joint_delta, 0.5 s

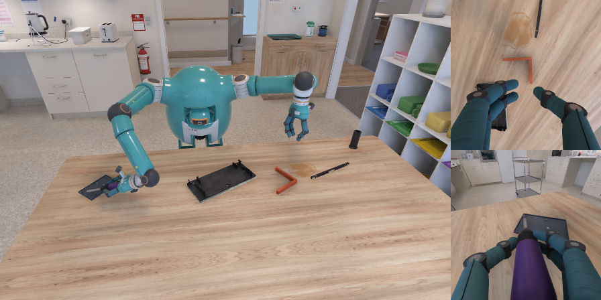R joints 116 48 -122 70 87 -109 -117, 518 -418 824, -36 -83 -42, -92 38 3, 24, tips 0 -20 144, 12 20 146, -12 22 146. L joints 107 85 -55 87 -80 110 54, 522 379 1022, 0 0 -100, 91 41 0, 24, tips 0 21 145, 12 -20 147, -12 -20 147. Torso joints 386. Base. Camera 1442 -45 1586, -83 12 -55, 14 99 0

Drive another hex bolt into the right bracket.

R491505495477500498192485t500527487i500479491m500475489 L502501501500500502500501t500501500i500500500m500499500 T499 B500500500
